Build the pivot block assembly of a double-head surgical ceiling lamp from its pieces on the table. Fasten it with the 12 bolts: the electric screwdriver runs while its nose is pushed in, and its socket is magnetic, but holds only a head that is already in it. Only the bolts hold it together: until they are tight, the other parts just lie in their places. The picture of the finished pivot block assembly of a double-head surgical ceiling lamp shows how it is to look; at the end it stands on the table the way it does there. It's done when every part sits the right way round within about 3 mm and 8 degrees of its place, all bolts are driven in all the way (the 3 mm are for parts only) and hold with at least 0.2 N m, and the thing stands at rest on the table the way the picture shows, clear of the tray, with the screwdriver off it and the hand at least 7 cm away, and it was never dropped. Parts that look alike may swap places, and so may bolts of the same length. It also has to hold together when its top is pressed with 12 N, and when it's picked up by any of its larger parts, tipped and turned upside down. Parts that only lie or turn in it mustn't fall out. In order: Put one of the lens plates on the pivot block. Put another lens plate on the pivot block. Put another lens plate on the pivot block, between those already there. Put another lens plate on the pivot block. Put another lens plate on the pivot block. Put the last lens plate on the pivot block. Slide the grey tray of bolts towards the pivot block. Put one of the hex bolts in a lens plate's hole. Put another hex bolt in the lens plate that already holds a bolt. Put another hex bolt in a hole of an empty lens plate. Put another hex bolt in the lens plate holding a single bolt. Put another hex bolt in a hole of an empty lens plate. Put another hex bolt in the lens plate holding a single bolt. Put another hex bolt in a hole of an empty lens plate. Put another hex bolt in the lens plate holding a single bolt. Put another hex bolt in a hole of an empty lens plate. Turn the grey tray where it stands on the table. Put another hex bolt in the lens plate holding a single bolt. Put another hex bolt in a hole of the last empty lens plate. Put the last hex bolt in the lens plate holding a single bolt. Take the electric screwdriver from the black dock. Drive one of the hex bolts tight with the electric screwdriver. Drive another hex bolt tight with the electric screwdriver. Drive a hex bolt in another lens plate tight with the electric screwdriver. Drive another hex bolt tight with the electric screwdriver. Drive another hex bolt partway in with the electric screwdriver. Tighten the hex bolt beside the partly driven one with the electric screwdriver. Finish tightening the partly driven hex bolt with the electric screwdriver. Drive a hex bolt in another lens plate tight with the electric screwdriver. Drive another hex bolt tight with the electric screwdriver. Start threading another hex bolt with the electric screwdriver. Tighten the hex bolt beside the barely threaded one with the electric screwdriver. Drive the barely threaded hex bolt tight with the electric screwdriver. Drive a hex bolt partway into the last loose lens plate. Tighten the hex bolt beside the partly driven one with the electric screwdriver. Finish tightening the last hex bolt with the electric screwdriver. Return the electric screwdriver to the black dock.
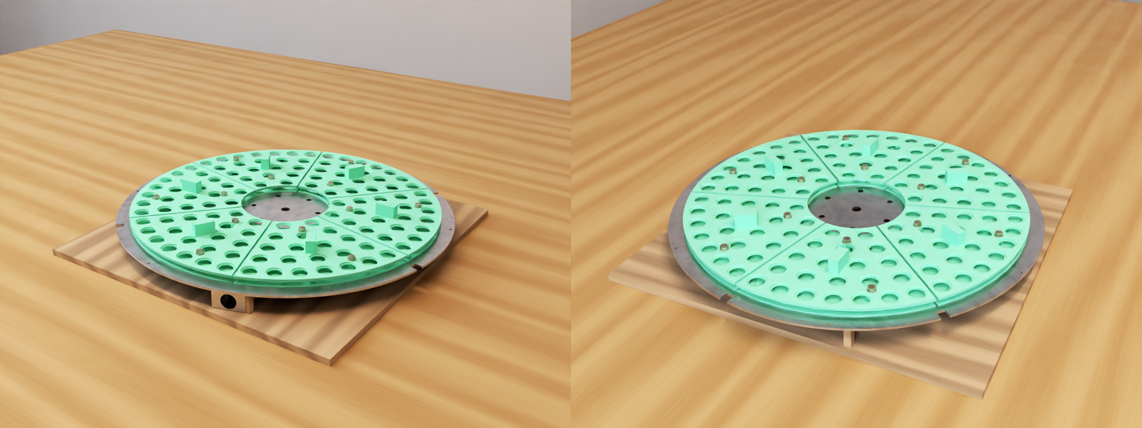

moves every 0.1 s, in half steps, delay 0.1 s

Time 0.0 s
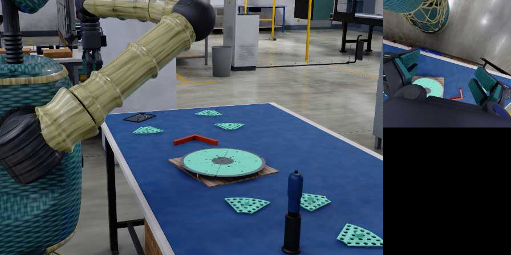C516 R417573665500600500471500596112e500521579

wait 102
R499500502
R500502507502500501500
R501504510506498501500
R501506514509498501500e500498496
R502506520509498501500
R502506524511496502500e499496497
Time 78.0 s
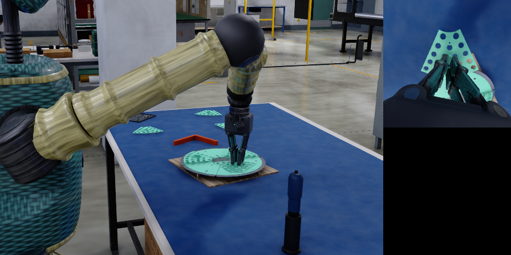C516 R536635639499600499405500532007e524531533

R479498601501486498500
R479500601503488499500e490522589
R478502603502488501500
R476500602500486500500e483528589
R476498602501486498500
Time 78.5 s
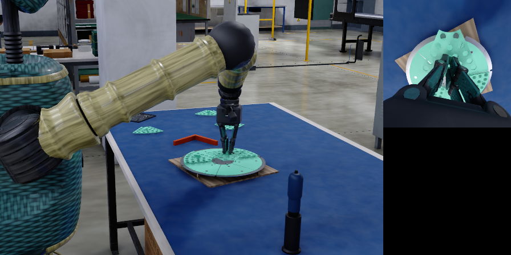C516 R530635667499600499402499520007e521537558

R479500601501486498500e475530587
R480498602501486498500
R482502598501488498500e468536588
R483506589501490498500
R483510578501490498500
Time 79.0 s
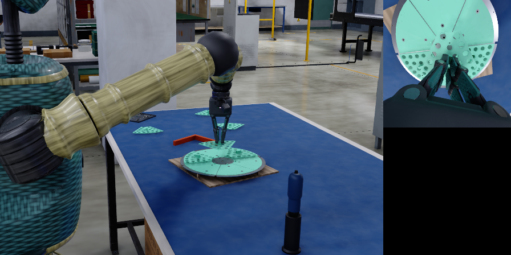C516 R524635694500600498400500508007e513546582

R486516564503490499500e477534556
R490522550503492499500
R494528534
R497528521501498498500
R497524510
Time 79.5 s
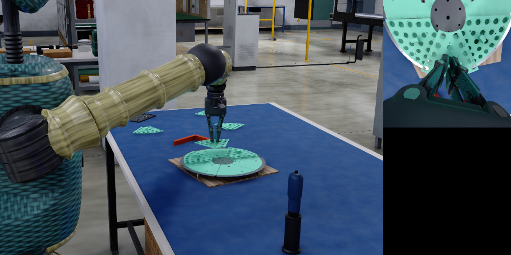C516 R521641708500600499400500501007e507554593

R499522502
R501516498
R501510498
R501506498
R500504500
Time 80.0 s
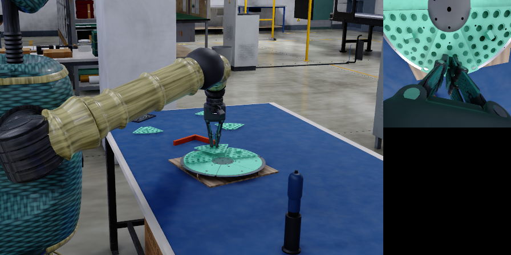C516 R521645709500600499400500501007e508556594

R500502500
hold
hold
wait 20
R500502500
R500504500499500502500
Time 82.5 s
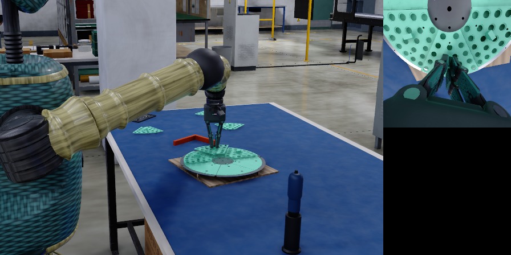C516 R521646709500600499400500501007e507556594

R498504499e505514499
R498504499
R500506500502500501500
R499506502
R499506502
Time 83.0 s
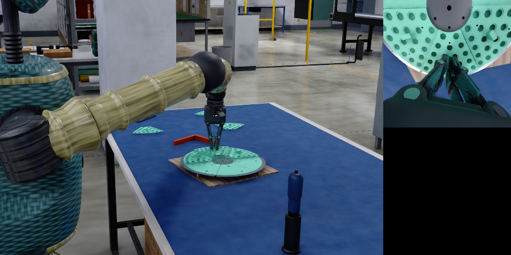C516 R521647709499600499400499501007e508559594

hold
R500500500
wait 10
R500500500500500500515
R500500500500500500513
hold
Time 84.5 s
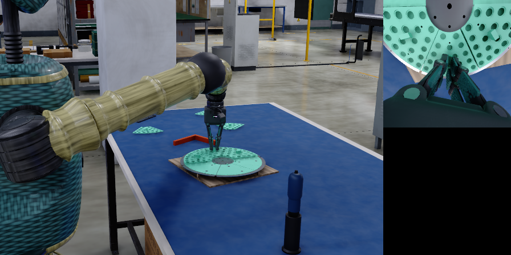C516 R521648709499600500400499501021e508559594

R498500499
R498498499500500500504
R500496500
R500490500
R500484500
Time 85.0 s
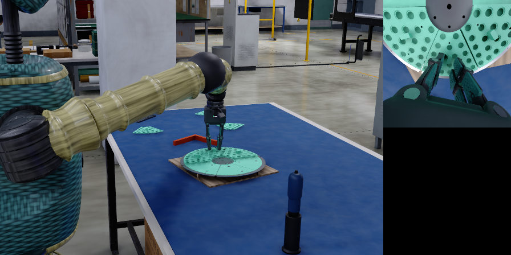C516 R521647709499600499400499501024e508558594

R500478500
R500474500
R500472500
R500474500
R500480500
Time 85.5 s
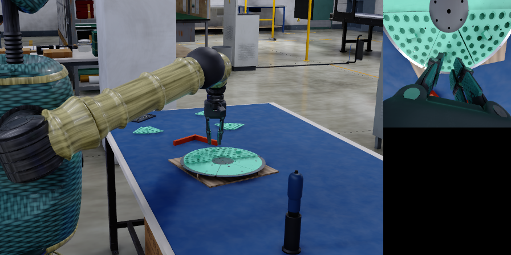C516 R521640709499600500400499501024e508555593

R500486500
hold
R498498499
hold
hold
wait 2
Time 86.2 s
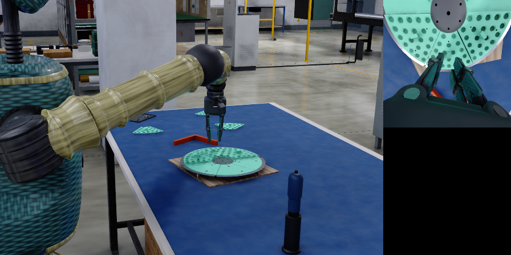C516 R521639709499600499400499501024e507553593

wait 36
R500498500
hold
R500498500
R498494496
R494490490
R491484479
R486476469e514474469
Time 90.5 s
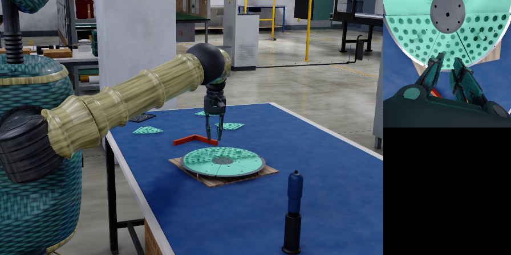C516 R520637708499600499400499501024e508551591

R479466456
R475462444
R471454435e518446437
R465450424
R463448416
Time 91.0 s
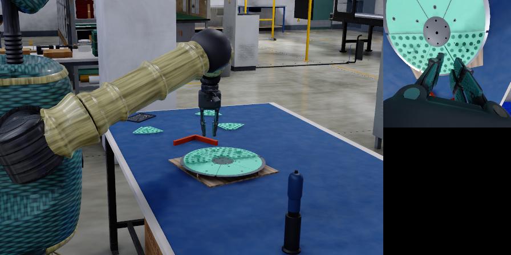C516 R514627693500600500400500501024e513537575

R462446413e512442419
R463446416
R463446416
R460446417e499450421
R461446415
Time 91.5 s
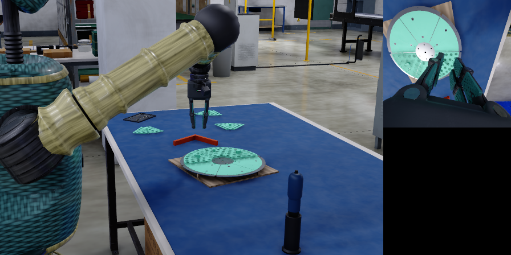C516 R504613670500600500400500501024e514521553

R462446413e496456419
R461444415
R463448421500500500500e491464423
R467454430
R472462440
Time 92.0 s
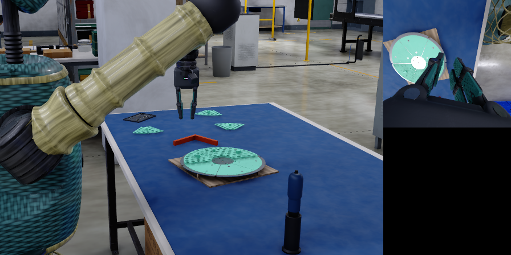C516 R493599648500600501400500501024e511510531

R477468452
R483474465
R488484477e499496478
R494492487
hold
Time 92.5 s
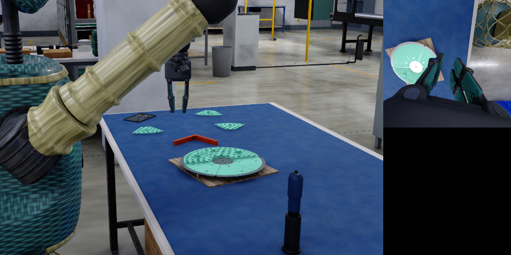C516 R489592638500600501400500501024e510506522

R498498499
hold
hold
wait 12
B500500501
R497500505500498500500 B500500506
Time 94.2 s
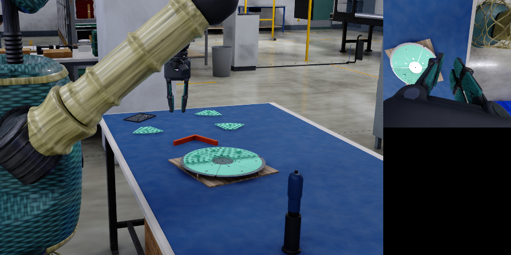C516 R488592637500600500400500501024e510506523

R491500511 B500500513
R487500518500496500500 B500500520
R485500522500494500500 B500500526
R484500523500494500500 B500500533
R482500524498494499500e497502529 B500500540
